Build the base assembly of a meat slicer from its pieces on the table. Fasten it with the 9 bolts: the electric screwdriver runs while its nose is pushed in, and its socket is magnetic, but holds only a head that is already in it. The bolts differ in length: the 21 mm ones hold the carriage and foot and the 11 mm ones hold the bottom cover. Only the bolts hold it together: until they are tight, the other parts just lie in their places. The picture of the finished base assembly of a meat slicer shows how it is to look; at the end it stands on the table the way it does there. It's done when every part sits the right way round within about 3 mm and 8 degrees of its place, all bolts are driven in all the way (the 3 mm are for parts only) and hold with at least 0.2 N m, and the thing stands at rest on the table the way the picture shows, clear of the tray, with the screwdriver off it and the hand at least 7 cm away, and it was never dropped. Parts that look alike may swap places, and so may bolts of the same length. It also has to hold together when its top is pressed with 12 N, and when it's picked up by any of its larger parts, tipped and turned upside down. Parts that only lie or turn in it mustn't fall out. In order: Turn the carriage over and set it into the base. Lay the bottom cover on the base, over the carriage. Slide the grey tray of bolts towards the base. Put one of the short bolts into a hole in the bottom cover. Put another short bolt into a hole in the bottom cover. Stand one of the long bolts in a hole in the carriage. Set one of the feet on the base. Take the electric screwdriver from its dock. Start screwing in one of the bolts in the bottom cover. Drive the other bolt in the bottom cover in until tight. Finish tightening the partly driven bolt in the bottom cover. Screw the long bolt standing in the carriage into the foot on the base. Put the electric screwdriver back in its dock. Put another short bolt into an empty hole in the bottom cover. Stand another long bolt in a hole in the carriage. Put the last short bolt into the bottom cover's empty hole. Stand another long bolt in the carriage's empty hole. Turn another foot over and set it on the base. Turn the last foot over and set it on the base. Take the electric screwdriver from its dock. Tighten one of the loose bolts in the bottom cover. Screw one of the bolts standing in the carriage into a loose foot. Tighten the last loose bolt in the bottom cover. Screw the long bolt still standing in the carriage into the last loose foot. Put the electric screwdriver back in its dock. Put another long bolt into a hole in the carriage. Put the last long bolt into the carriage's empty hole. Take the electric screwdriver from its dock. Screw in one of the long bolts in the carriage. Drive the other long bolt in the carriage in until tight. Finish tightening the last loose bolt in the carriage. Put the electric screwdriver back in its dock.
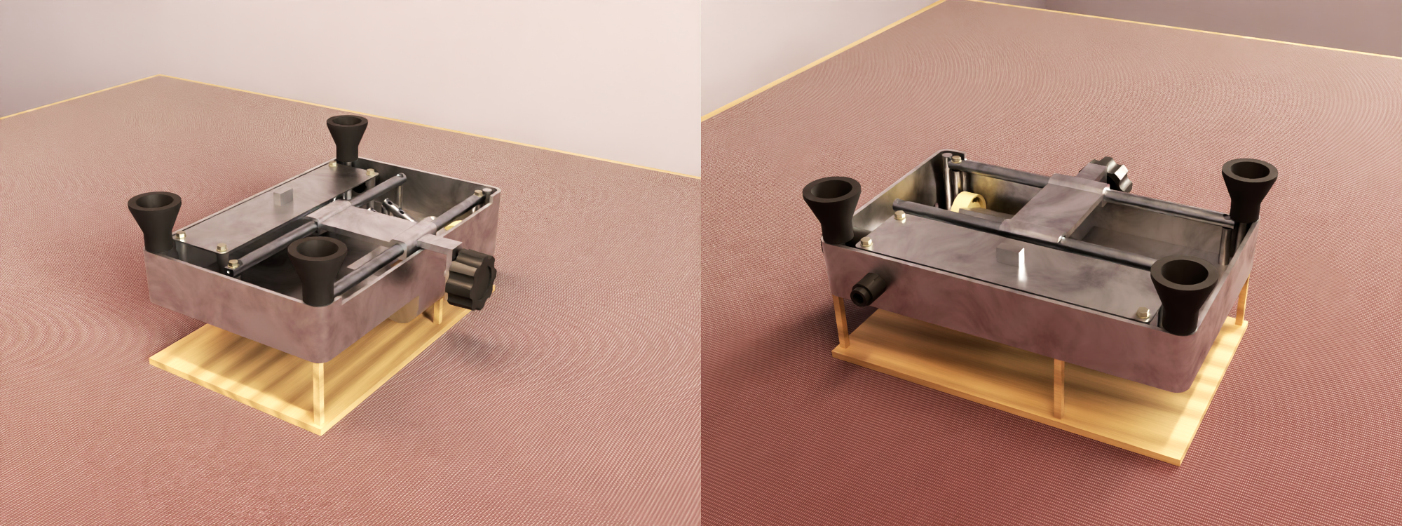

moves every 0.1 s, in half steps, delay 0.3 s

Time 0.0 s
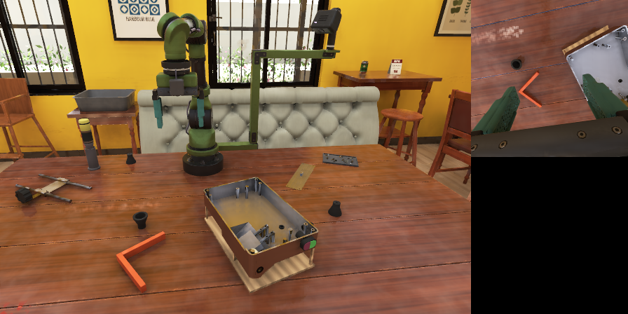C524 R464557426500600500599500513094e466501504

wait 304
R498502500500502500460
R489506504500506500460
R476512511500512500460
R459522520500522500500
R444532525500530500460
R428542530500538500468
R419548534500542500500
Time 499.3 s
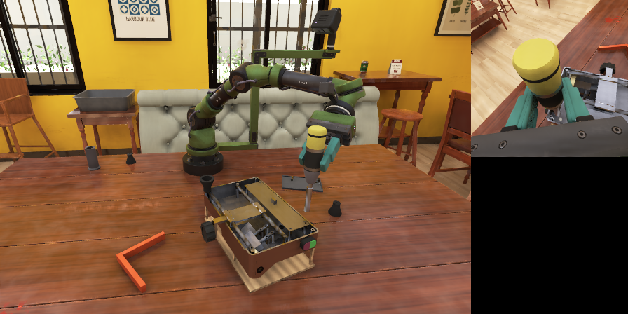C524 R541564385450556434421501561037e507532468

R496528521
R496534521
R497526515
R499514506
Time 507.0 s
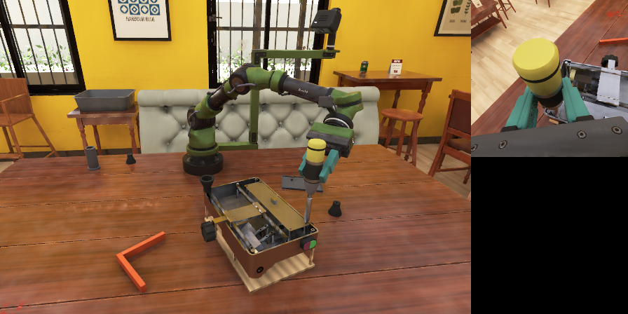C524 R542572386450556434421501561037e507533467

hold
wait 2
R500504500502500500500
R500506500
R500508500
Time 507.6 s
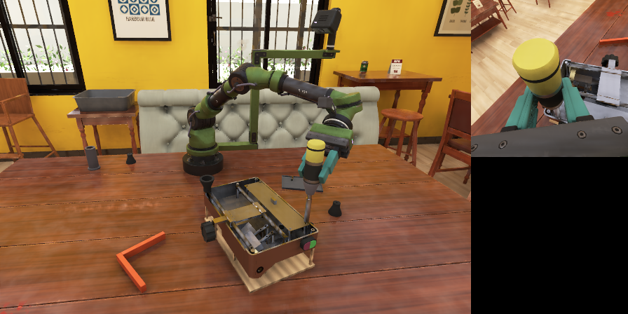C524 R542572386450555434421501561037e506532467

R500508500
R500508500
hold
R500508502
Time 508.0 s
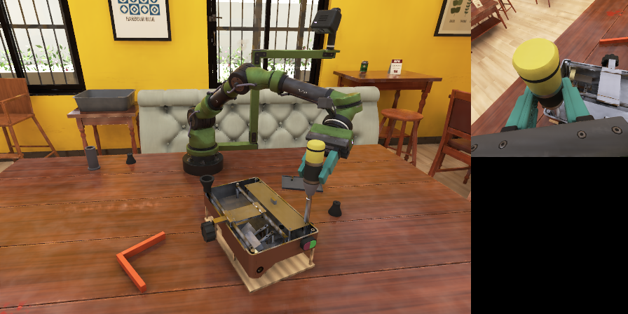C524 R542572386450556434421501561037e506532467

hold
hold
R498504502
hold
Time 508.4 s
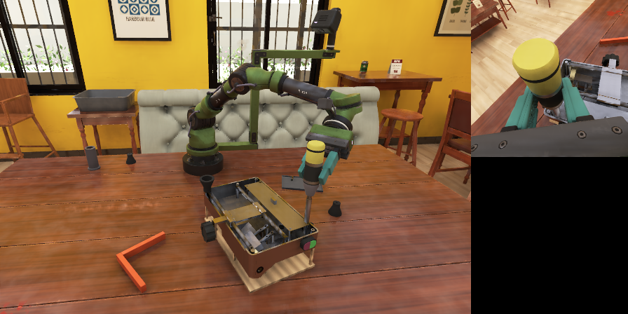C524 R542573386450555434421501561037e506532467

R498506502
R498506500
hold
R500506498
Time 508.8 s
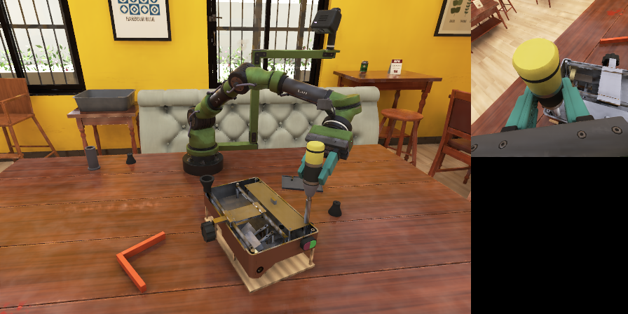C524 R542573386450555433421502561037e506532467

hold
R500506500
R500506502
hold
R500506502
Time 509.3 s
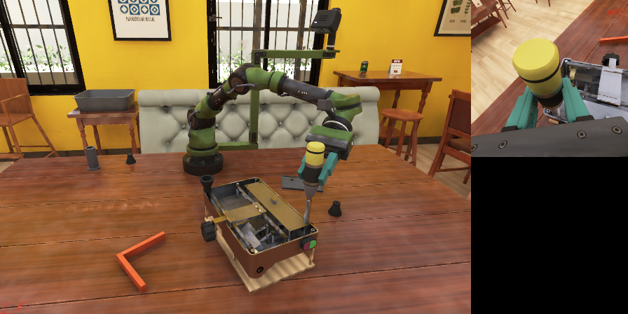C524 R542573386450556434421501561037e506532467

hold
hold
hold
hold
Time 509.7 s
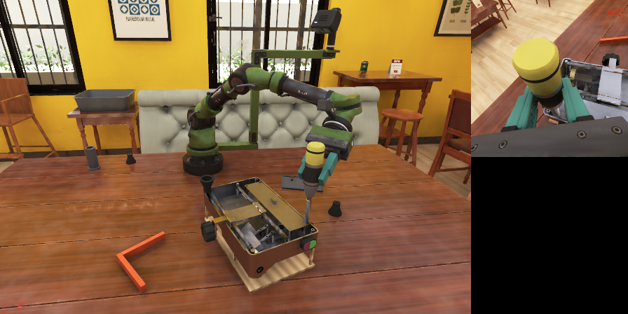C524 R542573386450556434421501561037e506532467

hold
hold
hold
hold
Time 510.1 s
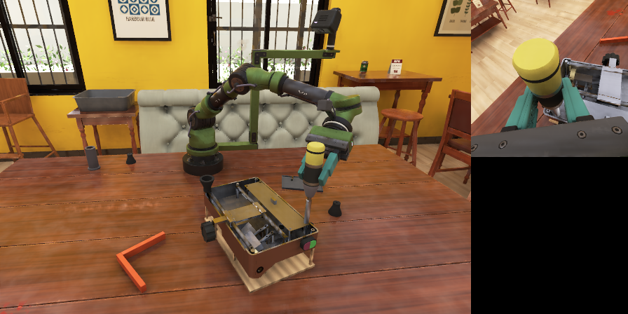C524 R542573386450555434421501561037e506532467

R498508502
R498510500
R500510500
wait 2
R498508500
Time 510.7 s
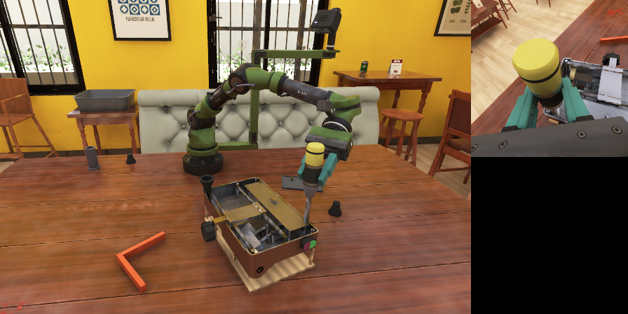C524 R542574386450556434421501561037e506532467

hold
R498508500
hold
R500510500
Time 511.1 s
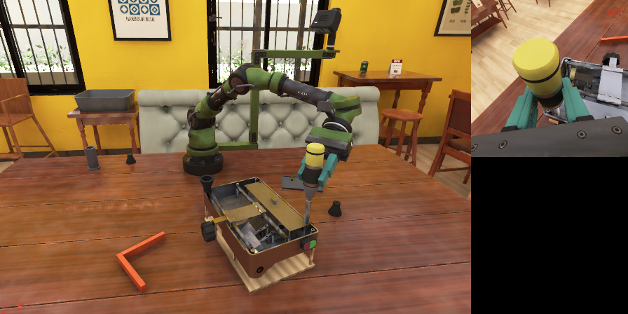C524 R542574386450556434421501561037e506532467

hold
hold
hold
hold
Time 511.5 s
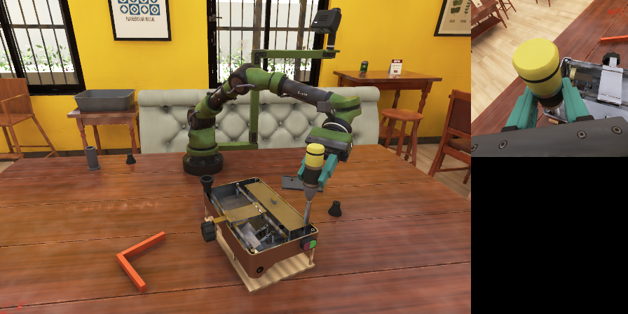C524 R542574386450556434421501561037e506533467

hold
hold
R498508502
R498510502
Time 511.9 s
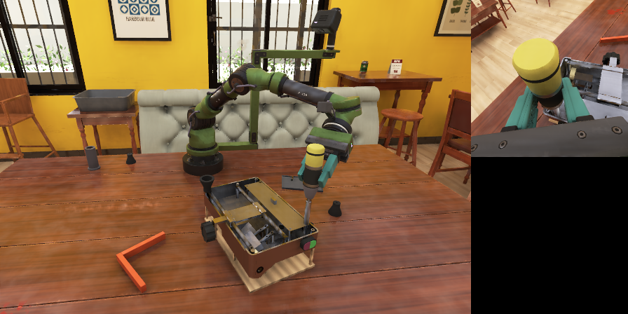C524 R542574386450556434421501561037e506533467

hold
hold
hold
hold
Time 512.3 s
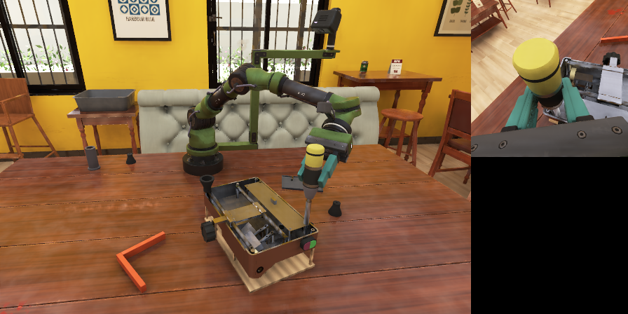C524 R542575386450555434421501561037e506532467

hold
hold
hold
R500510500
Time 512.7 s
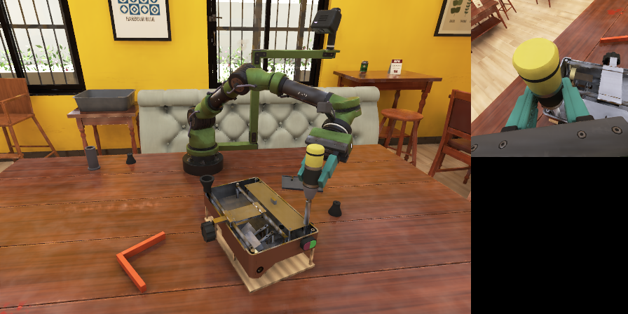C524 R542575386450555434421501561037e506533467

hold
hold
hold
hold
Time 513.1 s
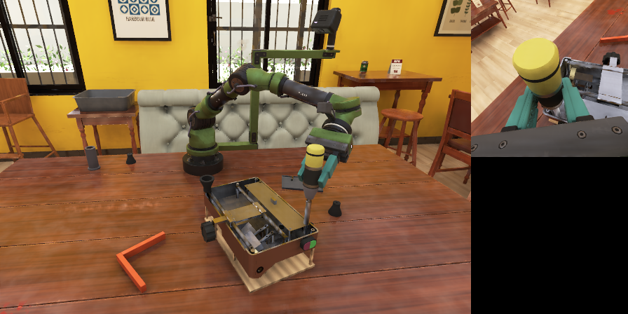C524 R542575386450556434421501561037e506533467

hold
hold
hold
hold
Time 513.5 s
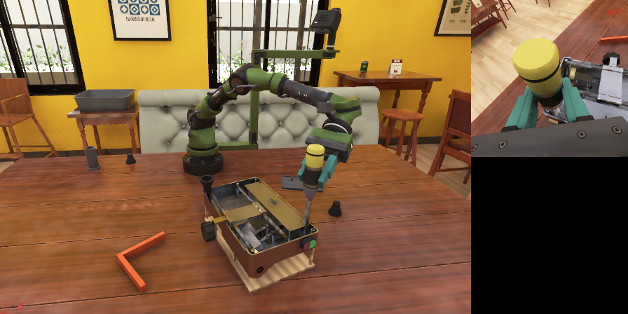C524 R542575386450555434421501561037e506533467

hold
hold
hold
hold
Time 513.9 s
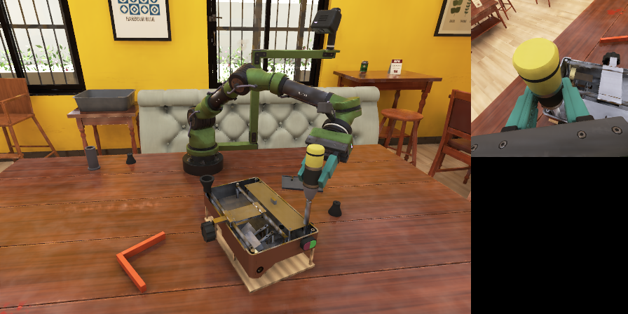C524 R542575386450555434421501561037e506533467

hold
hold
hold
hold
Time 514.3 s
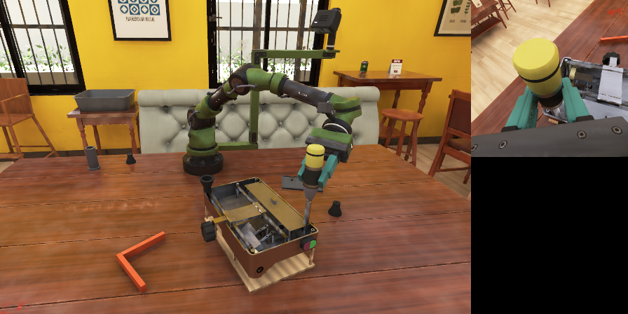C524 R542575386450555434421501561037e506533467

hold
hold
hold
hold
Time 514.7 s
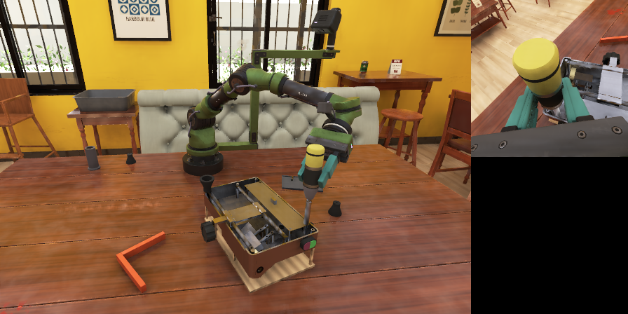C524 R542575386450555434421501561037e506533467

hold
hold
hold
hold
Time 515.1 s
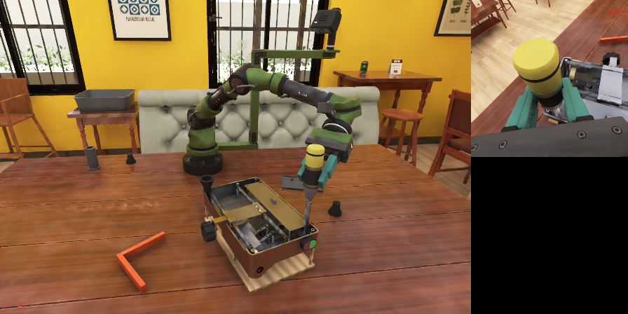C524 R542575386450555434421501561037e506533467

hold
hold
hold
hold
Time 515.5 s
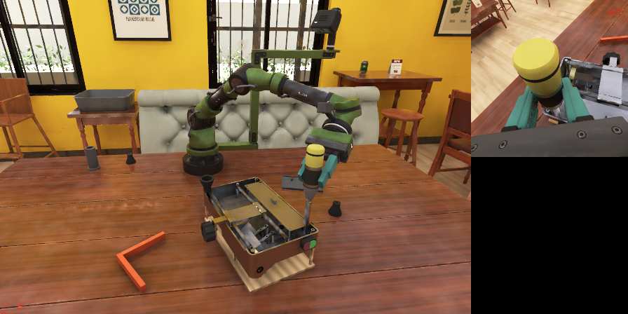C524 R542575386450555434421501561037e506533467

hold
hold
hold
hold
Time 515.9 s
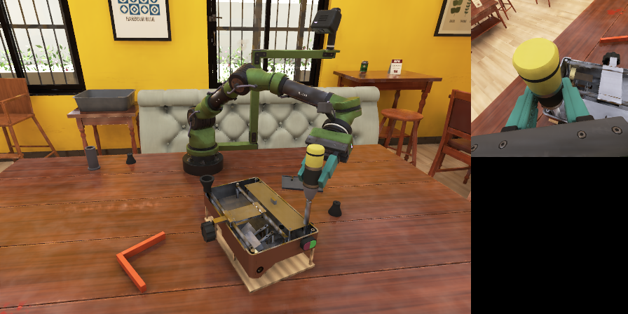C524 R542575386450555434421501561037e506533467

hold
hold
hold
hold
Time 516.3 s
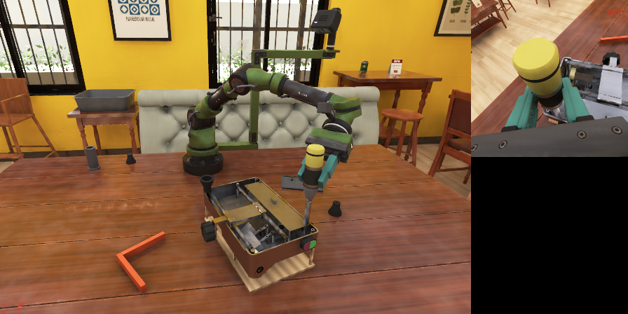C524 R542575386450555434421501561037e506533467

hold
hold
hold
hold
